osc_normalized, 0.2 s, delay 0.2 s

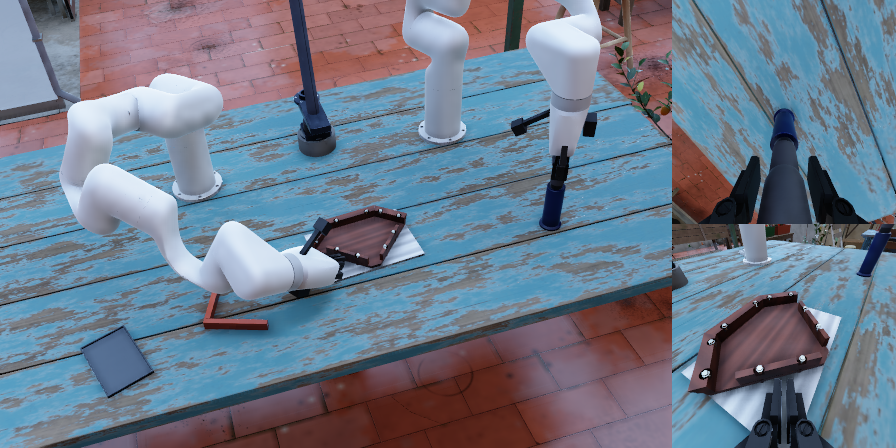R 478 -83 39, -47 71 -53, 83 55 0, 4. L 484 420 173, 0 0 -100, -87 50 0, 48. Camera 1536 -289 1113, -73 15 -67, 27 96 -7

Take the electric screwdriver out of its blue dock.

[0.000, 0.000, 0.000, 0.000, 0.000, 0.000, 0.84, 0.004, -0.001, -0.024, 0.000, 0.000, 0.000, -0.07]
